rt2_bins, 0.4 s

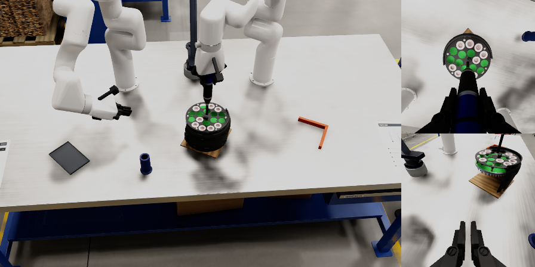R 386 -307 146, -22 83 -51, 97 26 0, 8. L 419 23 327, 0 -1 -100, 26 -97 1, 34. Camera 1558 -116 1337, -65 7 -75, 8 100 2

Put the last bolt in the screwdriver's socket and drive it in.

0 128 128 128 128 128 128 229 129 128 123 128 128 128 255
